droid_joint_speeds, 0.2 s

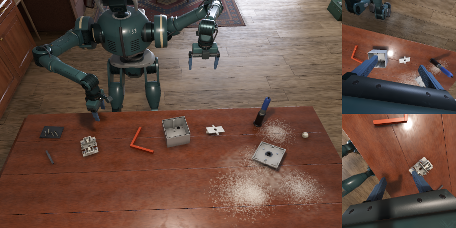R joints 102 27 -100 87 -79 85 -19, 503 -107 174, 1 -1 -100, 98 -21 1, 70. L joints -10 122 25 96 123 -98 18, 385 412 356, 0 0 -100, 0 100 0, 110. Torso joints 331. Base. Camera 1318 234 1121, -64 1 -77, 3 100 -1

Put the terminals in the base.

[-0.14, 0.17, -0.13, -0.15, -0.11, -0.16, 0.83, 0.38, 0.00, 0.00, 0.00, 0.00, 0.00, 0.00, 0.00, 0.00, 0.000, 0.000, 0.000, 0.00]
